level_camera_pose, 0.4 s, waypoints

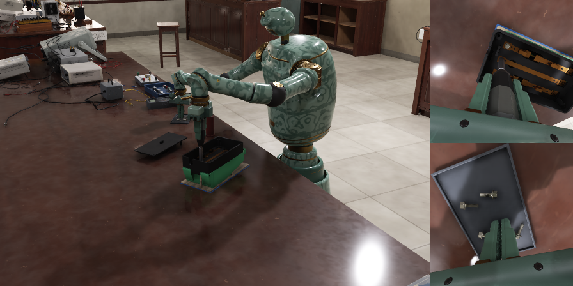R -189 828 2449, 0 100 0, -97 0 24, 4. L -58 636 1661, 0 100 0, 42 0 91, 29. Base. Camera 843, 0 37 93, 100 1 0
R453707862500600500403500524004 L486659665500600500542500591029 B500500500

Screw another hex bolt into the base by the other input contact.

R453705862501600500403501524000 L486660665500600500542500591019
